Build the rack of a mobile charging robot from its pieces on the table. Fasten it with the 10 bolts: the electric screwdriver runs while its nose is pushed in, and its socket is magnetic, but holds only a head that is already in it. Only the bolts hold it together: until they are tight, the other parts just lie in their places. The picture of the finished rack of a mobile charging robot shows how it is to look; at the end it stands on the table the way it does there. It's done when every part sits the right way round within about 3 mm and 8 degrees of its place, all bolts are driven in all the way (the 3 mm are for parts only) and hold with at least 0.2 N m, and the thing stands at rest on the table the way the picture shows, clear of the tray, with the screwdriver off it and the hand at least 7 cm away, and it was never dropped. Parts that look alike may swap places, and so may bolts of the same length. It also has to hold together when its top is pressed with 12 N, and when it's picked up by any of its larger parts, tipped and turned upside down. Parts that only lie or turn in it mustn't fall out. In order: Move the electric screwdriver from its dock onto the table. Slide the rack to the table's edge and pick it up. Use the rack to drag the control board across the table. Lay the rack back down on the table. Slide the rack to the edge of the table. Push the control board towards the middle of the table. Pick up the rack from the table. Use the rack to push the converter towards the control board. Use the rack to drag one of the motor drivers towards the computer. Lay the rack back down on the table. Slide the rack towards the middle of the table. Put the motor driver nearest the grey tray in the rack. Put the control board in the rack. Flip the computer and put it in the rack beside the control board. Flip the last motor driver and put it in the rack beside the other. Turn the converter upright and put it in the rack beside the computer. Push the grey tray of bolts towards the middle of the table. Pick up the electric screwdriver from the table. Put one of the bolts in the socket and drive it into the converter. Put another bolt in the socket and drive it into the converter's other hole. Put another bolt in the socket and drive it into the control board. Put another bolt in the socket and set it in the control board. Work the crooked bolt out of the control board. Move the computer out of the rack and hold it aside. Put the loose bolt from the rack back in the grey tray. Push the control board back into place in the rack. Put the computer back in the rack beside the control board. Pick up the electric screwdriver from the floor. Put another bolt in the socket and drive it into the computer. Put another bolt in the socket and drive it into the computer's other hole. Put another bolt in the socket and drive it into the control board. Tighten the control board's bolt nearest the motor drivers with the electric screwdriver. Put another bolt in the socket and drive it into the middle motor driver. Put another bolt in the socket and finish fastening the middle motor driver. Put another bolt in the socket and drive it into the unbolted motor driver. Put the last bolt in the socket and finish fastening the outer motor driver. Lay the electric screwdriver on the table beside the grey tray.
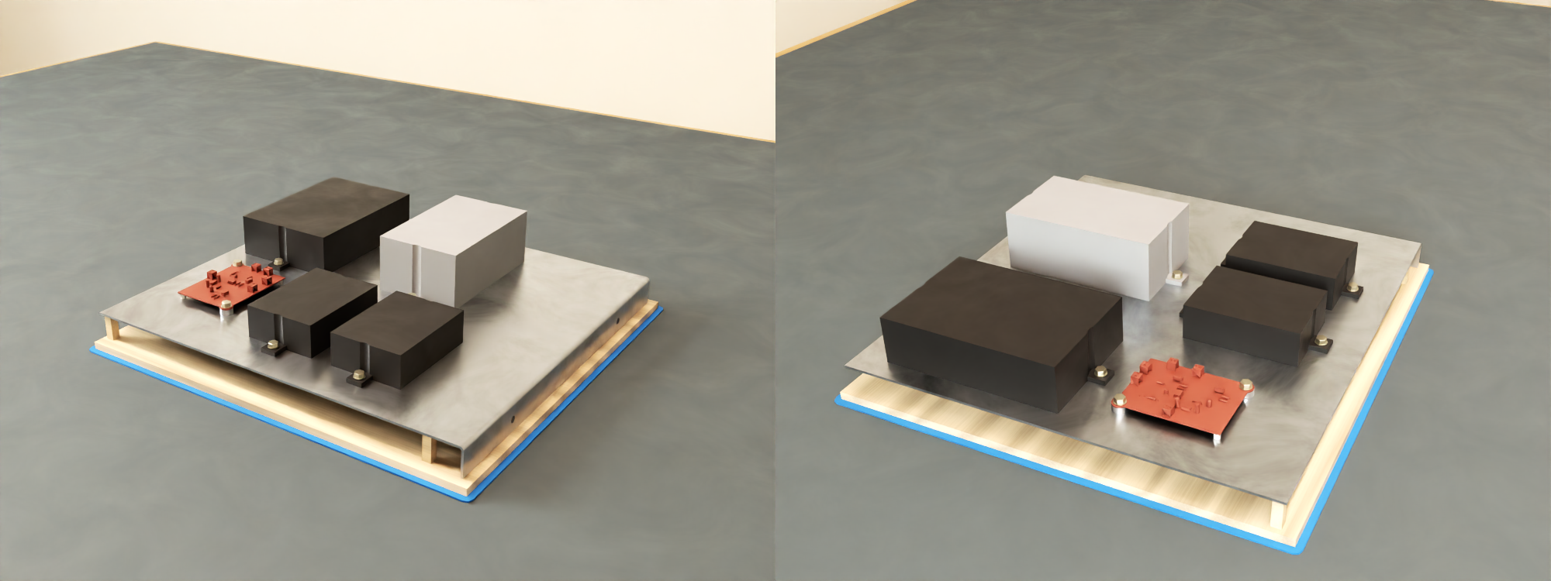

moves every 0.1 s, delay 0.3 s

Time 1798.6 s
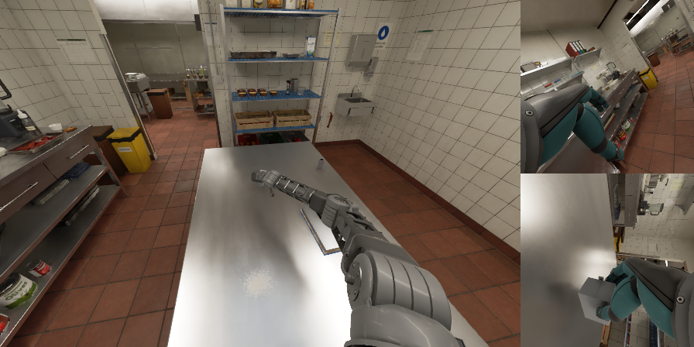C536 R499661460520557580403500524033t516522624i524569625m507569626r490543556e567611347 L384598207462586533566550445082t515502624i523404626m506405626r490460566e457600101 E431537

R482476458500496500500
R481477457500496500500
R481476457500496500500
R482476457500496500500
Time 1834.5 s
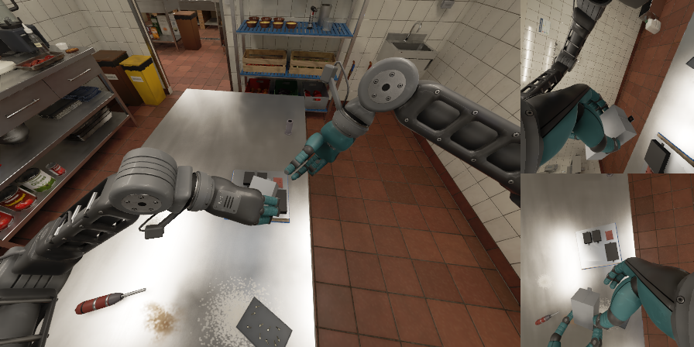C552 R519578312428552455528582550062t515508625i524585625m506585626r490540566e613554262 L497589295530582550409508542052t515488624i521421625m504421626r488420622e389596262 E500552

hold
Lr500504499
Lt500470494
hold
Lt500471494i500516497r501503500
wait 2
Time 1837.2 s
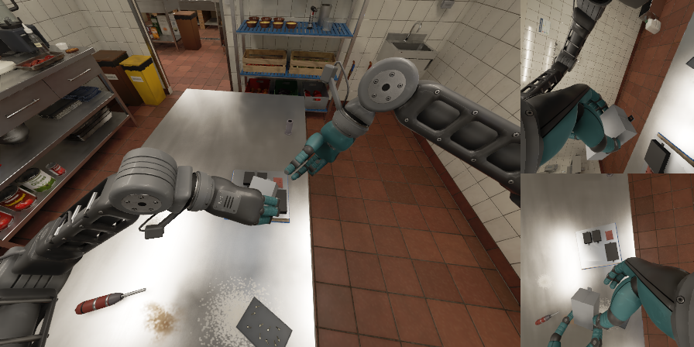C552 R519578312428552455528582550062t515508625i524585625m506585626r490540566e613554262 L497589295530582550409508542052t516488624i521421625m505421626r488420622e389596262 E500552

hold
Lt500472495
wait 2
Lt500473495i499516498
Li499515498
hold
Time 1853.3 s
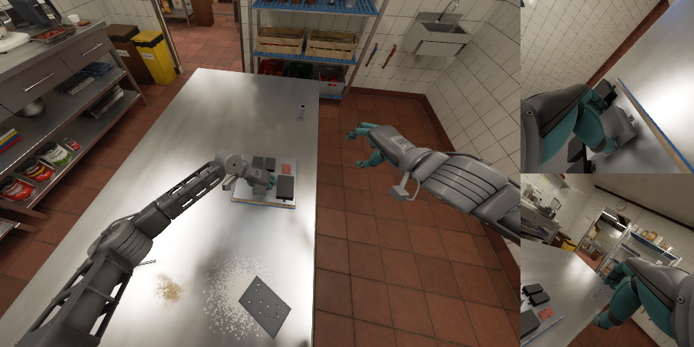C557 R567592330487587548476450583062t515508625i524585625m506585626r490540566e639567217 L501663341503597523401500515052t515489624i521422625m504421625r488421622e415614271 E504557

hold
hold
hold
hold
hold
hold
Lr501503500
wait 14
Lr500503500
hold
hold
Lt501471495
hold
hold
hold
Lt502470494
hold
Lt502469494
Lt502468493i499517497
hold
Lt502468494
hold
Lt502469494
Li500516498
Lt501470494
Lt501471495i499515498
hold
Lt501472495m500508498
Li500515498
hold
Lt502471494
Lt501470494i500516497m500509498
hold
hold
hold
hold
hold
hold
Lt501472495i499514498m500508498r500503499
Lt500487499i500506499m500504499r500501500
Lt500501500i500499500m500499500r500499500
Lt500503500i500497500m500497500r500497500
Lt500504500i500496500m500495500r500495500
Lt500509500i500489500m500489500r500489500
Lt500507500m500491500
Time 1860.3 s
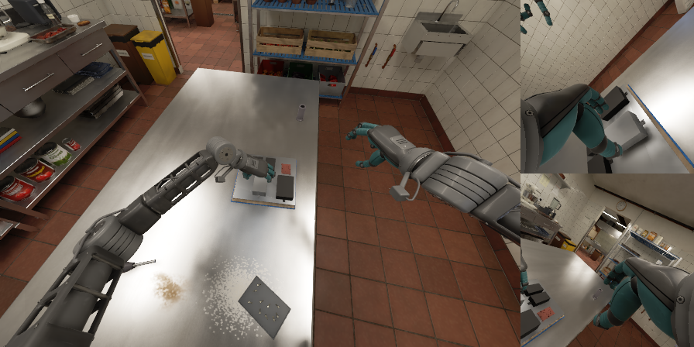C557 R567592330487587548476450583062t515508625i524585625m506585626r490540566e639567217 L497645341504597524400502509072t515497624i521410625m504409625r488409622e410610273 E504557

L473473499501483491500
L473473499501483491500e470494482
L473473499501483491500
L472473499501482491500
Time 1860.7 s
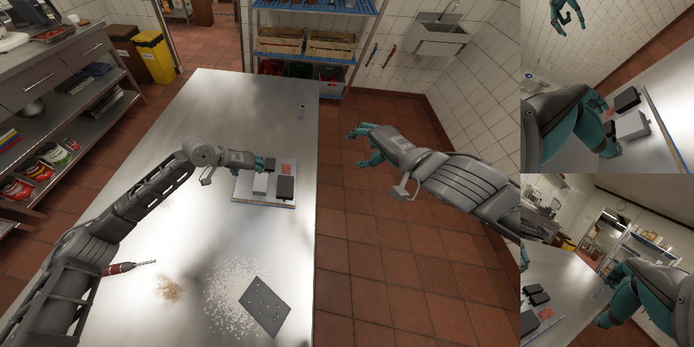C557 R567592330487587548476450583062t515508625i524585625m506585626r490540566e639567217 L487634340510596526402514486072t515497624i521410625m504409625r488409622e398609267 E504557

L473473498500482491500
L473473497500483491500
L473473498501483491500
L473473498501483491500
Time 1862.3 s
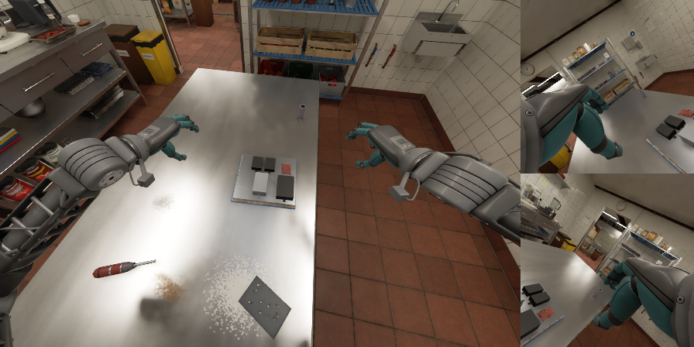C557 R567592330487587548476450583062t515508625i524585625m506585626r490540566e639567217 L447593338520587545464550421072t515497624i521410625m504409625r488409622e367598240 E504557

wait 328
B500502498
B501507491
B502514479
B503523466
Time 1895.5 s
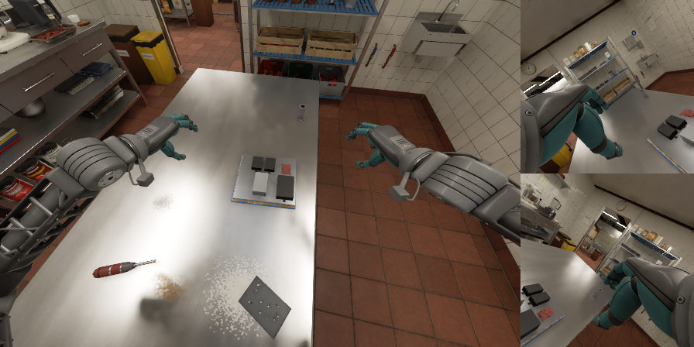C557 R567592330487587548476450583062t515508625i524585625m506585626r490540566e639567217 L447593338520587545464550421072t515497624i521410625m504409625r488409622e367598240 E504557

B503532455
B503540445
L498499500 B502547437
B500552429
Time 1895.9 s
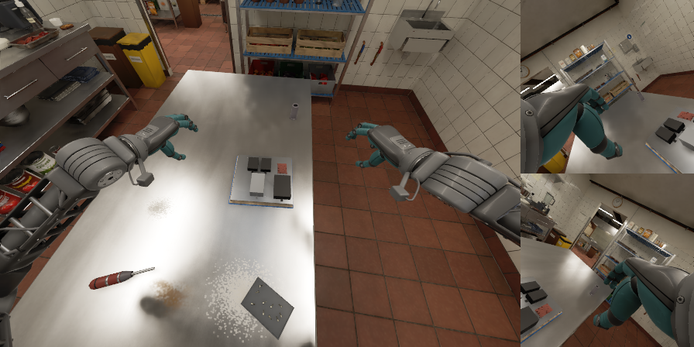C557 R567593330487587548478450584062t515508625i524585625m506585626r490540566e638567218 L447594340521587545463550421072t515497624i521410625m504409625r488409622e366599240 E504557

B497557423
B494560419
B491561418
B487560418
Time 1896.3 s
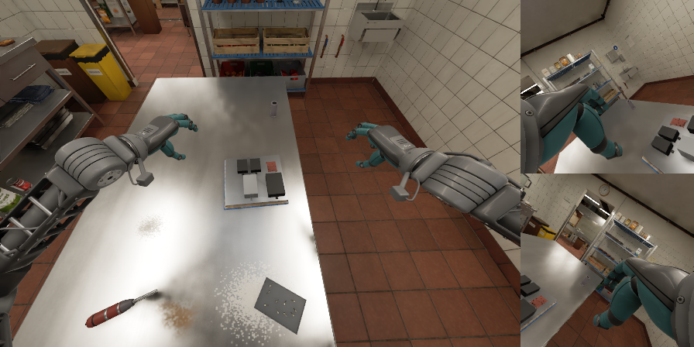C557 R569593327488587548478450584062t515508625i524585625m506585626r490540566e640568217 L449594338521587545463550422072t515497624i521410625m504409625r488409622e368599238 E504557

B483558419
B481554423
B480549428
B480542436
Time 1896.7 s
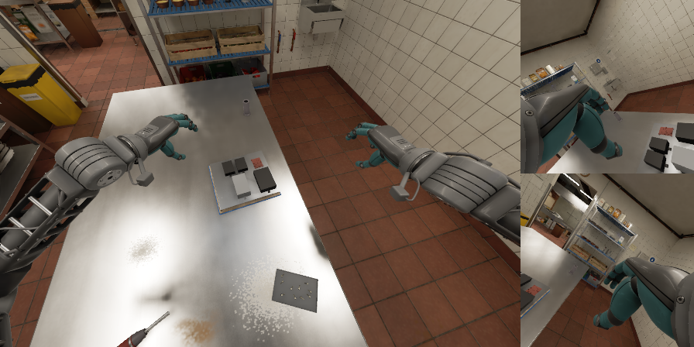C557 R568595328488587549479450584062t515508625i524585625m506585626r490540566e639570218 L448595339521587545462549422072t515497624i521410625m504409625r488409622e367601240 E504557

B481535444
B483528454
B487521465
B491513477
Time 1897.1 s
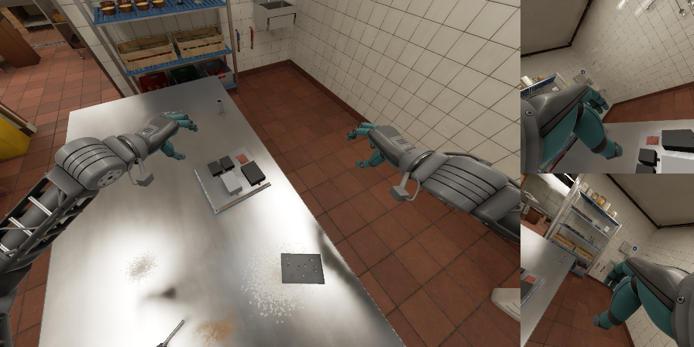C557 R568593328488587548478450584062t515508625i524585625m506585626r490540566e638568217 L447594339521587545463549421072t515497624i521410625m504409625r488409622e367599240 E504557

B495506489
hold
hold
hold
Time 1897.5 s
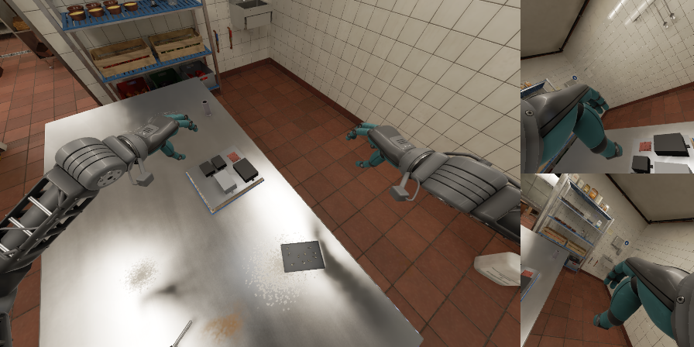C557 R569594331487587548477450583062t515508625i524585625m506585626r490540566e641568219 L448594339520587545464550421072t515497624i521410625m504409625r488409622e369600241 E504557

hold
hold
hold
hold
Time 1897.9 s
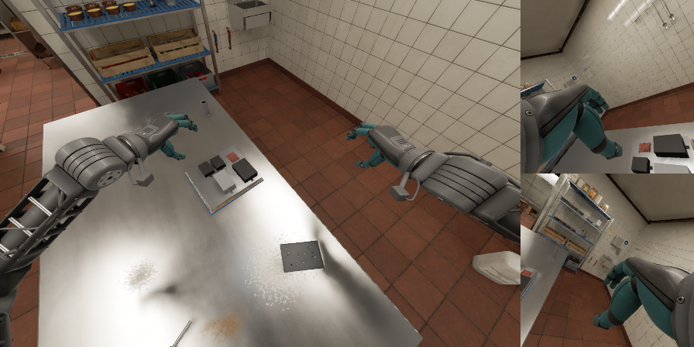C557 R568594332486587548476450583062t515508625i524585625m506585626r490540566e640568219 L448594339520587545465550421072t515497624i521410625m504409625r488409622e368600241 E504557

hold
hold
hold
hold
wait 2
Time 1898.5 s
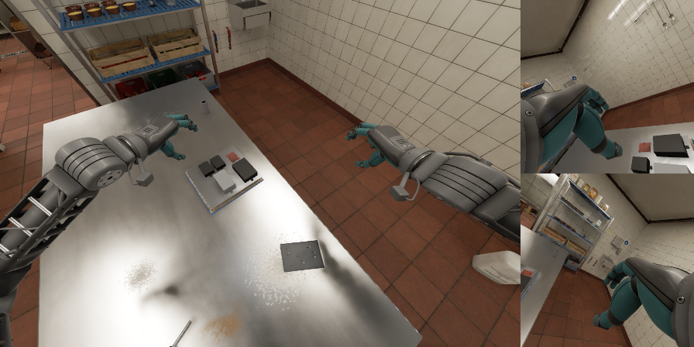C557 R568594332487587548476450583062t515508625i524585625m506585626r490540566e640568219 L448594339520587545465550421072t515497624i521410625m504409625r488409622e368600241 E504557

E512505
E539514
E572526
E597535
E603538
E586532
hold
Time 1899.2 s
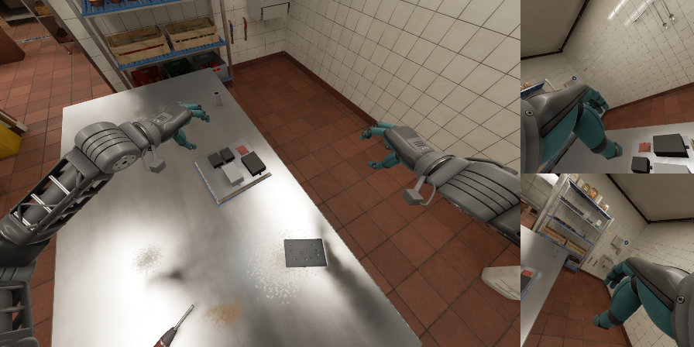C558 R572595330490587549482450585062t515508625i524585625m506585626r490540566e635570212 L453596347523587544459550424072t515497624i521410625m504409625r488409622e366601255 E511559

hold
hold
hold
hold
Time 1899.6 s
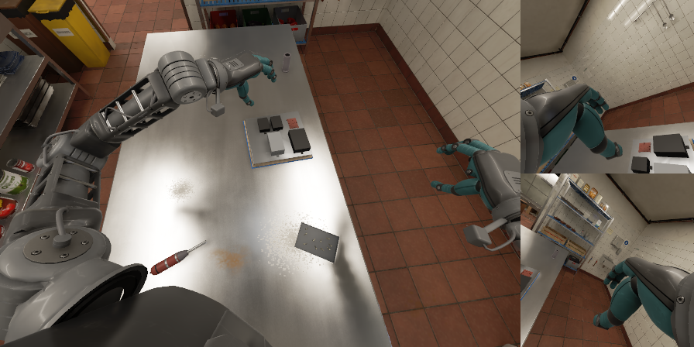C567 R605592293509587549516450585062t515508625i524585625m506585626r490540566e619567160 L501593354538587532433550445072t515497624i521410625m504409625r488409622e386598301 E532567

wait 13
L501501498500501500500
L502505492500503502500
L503511483500505503500t500502500i500498500m500498500r499498500
L505517473499508505500
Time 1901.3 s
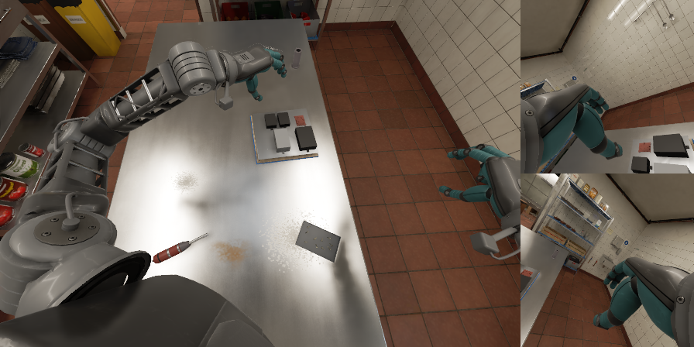C568 R606590287513587548523450584062t515508625i524585625m506585626r490540566e609564153 L508590356541587528428550451072t515497624i521410625m504409625r488409622e388596314 E534568

L508522464499511507500t500503500i500497500m500497500r500497500
L509525459499514508500
L510526456499514508500t500503500i500497500m500497500r500497500
L510526455499514509500
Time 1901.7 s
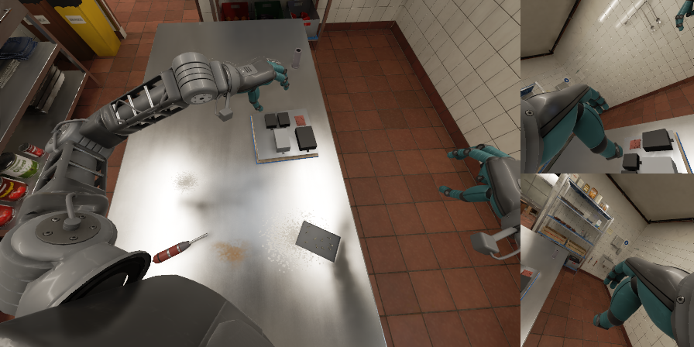C568 R606590287513587548523450584062t515508625i524585625m506585626r490540566e609564153 L509596348538589524422545457076t515499624i521408625m504408625r487407622e387596313 E534568

L511526455499514509500t500503500i500497500m500497500r500497500
L510526456499515509500
L509526456498515508500t500503500i500497500m500497500r500497500
L509525457498514508500
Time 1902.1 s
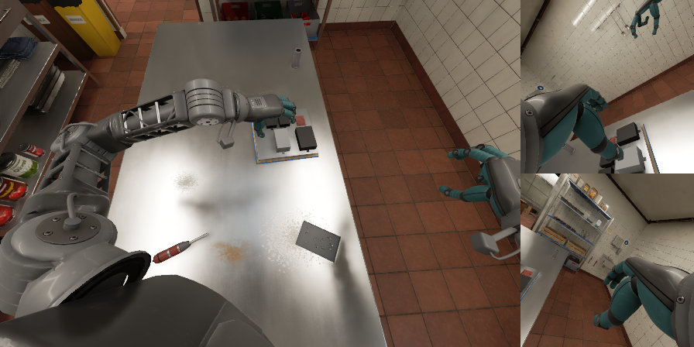C568 R606590287513587548523450584062t515508625i524585625m506585626r490540566e609564153 L512606329531593517410535474082t515502624i521405625m504405625r487404622e389598313 E534568

L509526457499514508500t500503500i500497500m500497500r500497500
L510526457499514509500
L510526456499514509500t500503500i500498500m500497500r500497500
L510526456499514509500
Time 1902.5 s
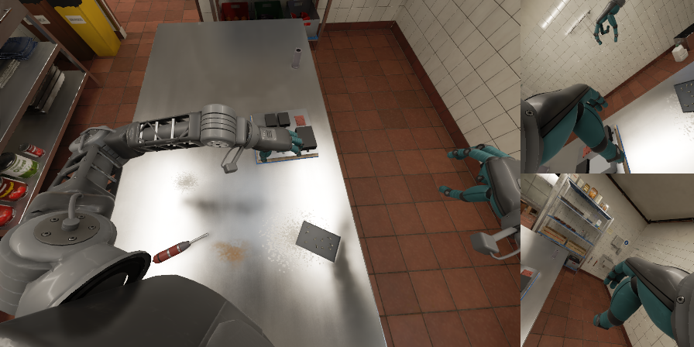C568 R606590287513587548523450584062t515508625i524585625m506585626r490540566e609564153 L515617311523597510403523492089t515505624i521401625m504402625r488401622e394603314 E534568

L509526456499514508500t500502500i500498500m500497501r500497499
L509526456499514508500i500498500m500498500
L510527456499514509500t500502499i500497499m500497500r500497500
L510527456499514509500
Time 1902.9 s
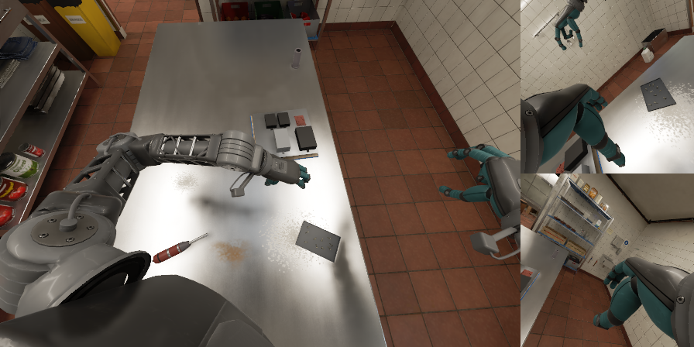C568 R606590287514587548523450584062t515508625i524585625m506585626r490540566e609564153 L519628293512599506401511512095t515509624i521399625m504398625r487398622e404610314 E534568

L509528458499514508500t500503499i500498499m500497500r500497500
L507530462499513507500
L505534470499511506500r500499500
L504536481499506504500
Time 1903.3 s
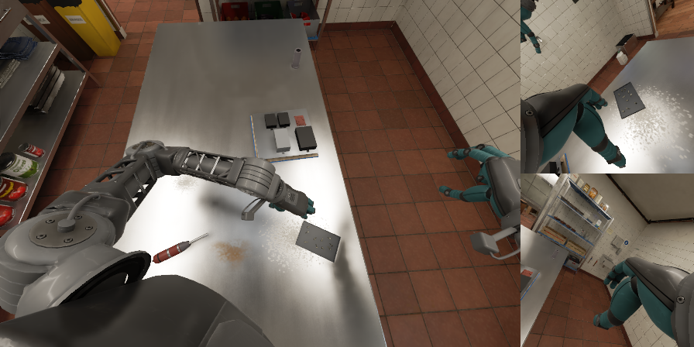C568 R606590287514587548523450584062t515508625i524585625m506585626r490540566e609564153 L522639274501600504405499532096t515510623i521399626m504395625r487394622e417617313 E534568

L502535491
L500530497
L500521499
L500511500
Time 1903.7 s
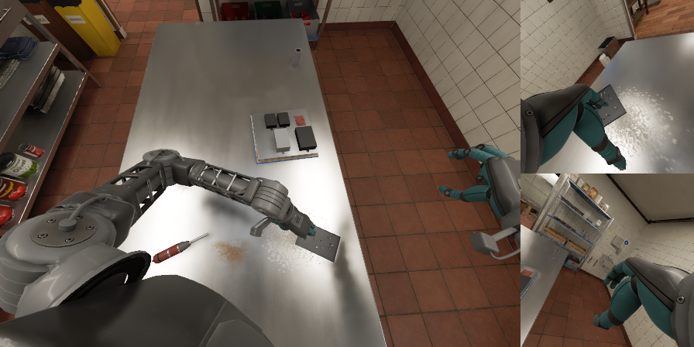C568 R606590287514587548523450584062t515508625i524585625m506585626r490540566e609564153 L523653264493600503410493543096t515512623i521398626m504394625r487393622e425623309 E534568

hold
hold
hold
hold
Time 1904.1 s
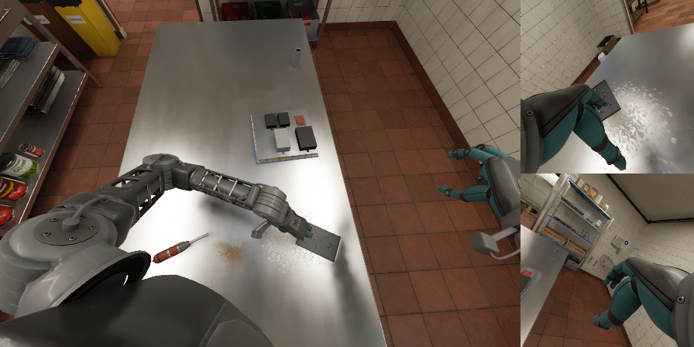C568 R606590287513587548523450584062t515508625i524585625m506585626r490540566e609564153 L523661263493600503410493543096t515512623i521398626m504394625r487393622e423625306 E534568

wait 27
L500503500
L500510501
L500515501
L501518502
L501517501
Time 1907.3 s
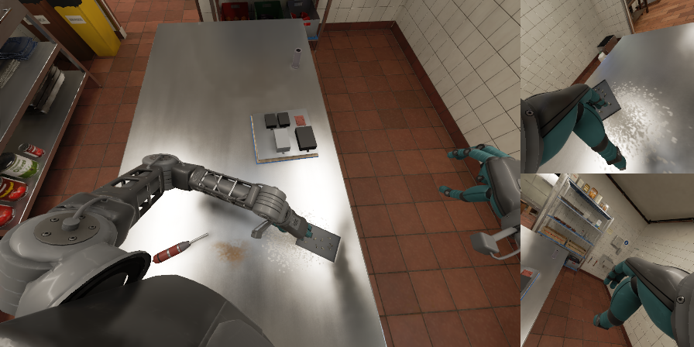C568 R606590287513587548523450584062t515508625i524585625m506585626r490540566e609564153 L523662263494600503410493543096t515512623i521398626m504394625r487393622e423625306 E534568

L500517501
L499512501
L499506501
hold
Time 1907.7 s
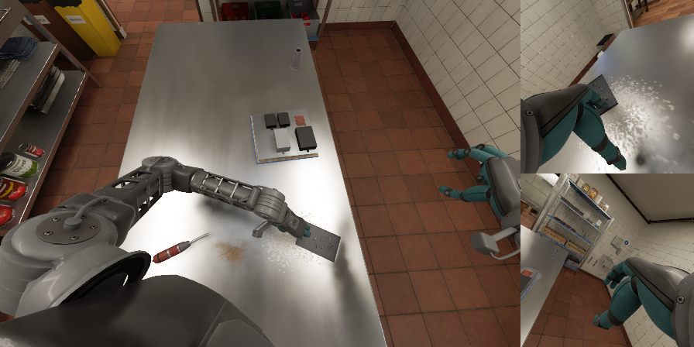C568 R606590287513587548523450584062t515508625i524585625m506585626r490540566e609564153 L524669264494600503410493543096t515512623i521398626m504394625r487393622e422626305 E534568

Li500496498
L500501500i500495498
Li500494498
hold
Li500497499
L500503500i500501500
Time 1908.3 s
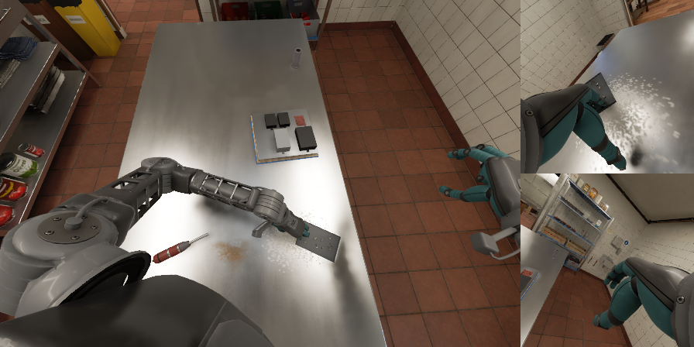C568 R606590287513587548523450584062t515508625i524585625m506585626r490540566e609564153 L524671264494600503410493543096t515512623i521397625m504394625r487393622e421627304 E534568

L500504500m501500500
L499505500
L499505500m500499501
hold
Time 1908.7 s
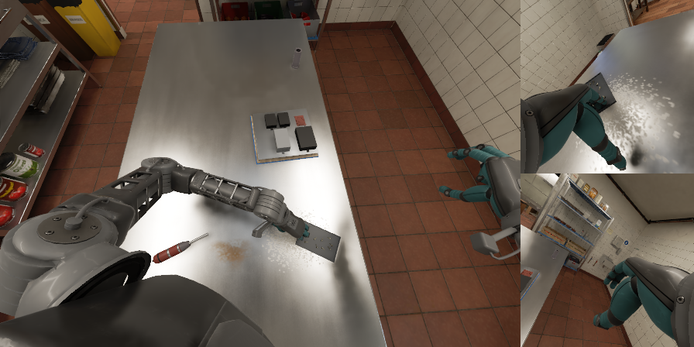C568 R606590287513587548523450584062t515508625i524585625m506585626r490540566e609564153 L524671264494600503410494543096t515512623i521393624m504394625r487393622e421627304 E534568

hold
L499505500
Lm499498501
hold
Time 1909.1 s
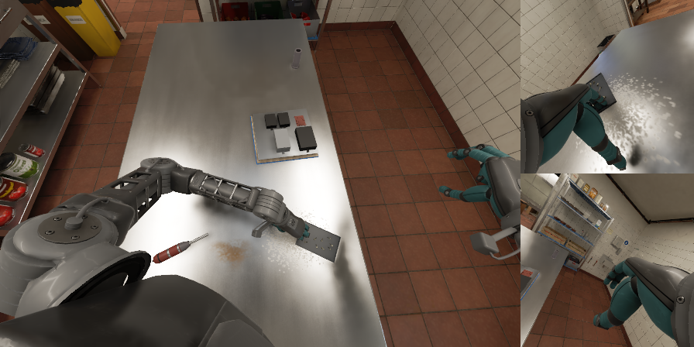C568 R606590287513587548523450584062t515508625i524585625m506585626r490540566e609564153 L524671264496600503410495543096t515512623i521394624m505395625r487393622e421627304 E534568

hold
hold
Lm499497500
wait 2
L497505500
L495505502501500504500
L492505504m499498501
L489505507501500504500
L485506510
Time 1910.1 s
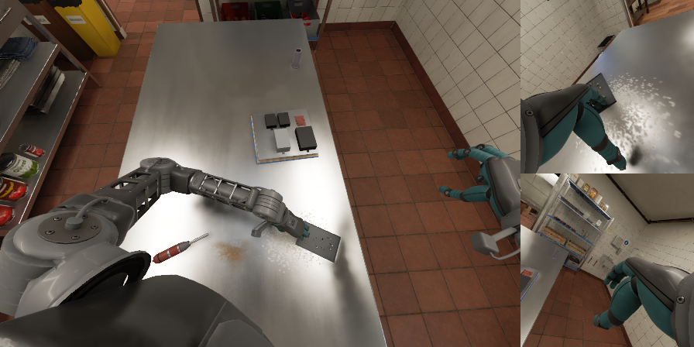C568 R606590287513587548523450584062t515508625i524585625m506585626r490540566e609564153 L524671264496600503410495543096t515512623i521394624m504393625r487393622e420627304 E534568

L481506513501500504500m499506502
L478506515501501504500i500505502m499511503
L477506516m499516504
L477506515501501503500i500501500m499522505
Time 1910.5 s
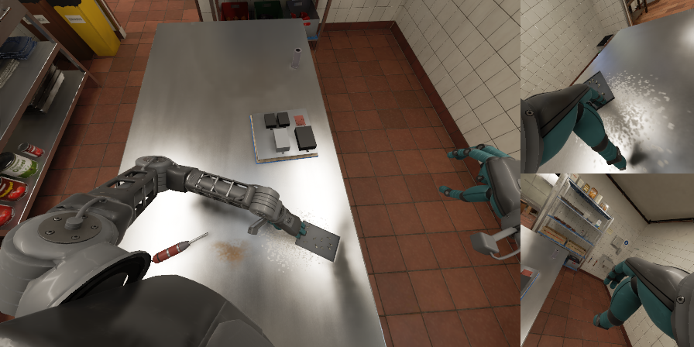C568 R606590287514587548523450584062t515508625i524585625m506585626r490540566e608564153 L520671266495600503410494544096t515512623i521391623m504384624r487392621e417625305 E534568

L476505517i500499500m499528508
L475506518m500533508
L476506517501500504500m500537507
L476507516501501504500m500539506
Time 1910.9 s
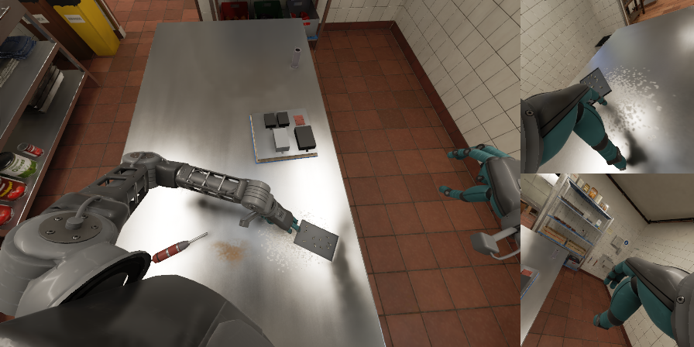C568 R607590287514587548523450584062t515508625i524585625m506585626r490540566e608564153 L514672271495600502411494546096t515512623i521396624m503373619r487393622e409621307 E534568

L475507516m500543505
L473508517502500505500m500543504
L473508517502500505500m501544503
L473508518m501543502
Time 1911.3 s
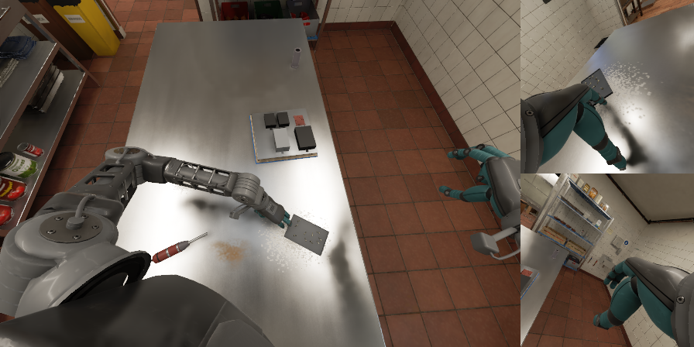C568 R607590287514587548523450584062t515508625i524585625m506585626r490540566e608564153 L508672276496600502412496547096t515512623i521394624m503378621r487393622e401616308 E534568

L473508518502500506500
L472509518m500538501
L472509518502500506500
L471508518502500506500
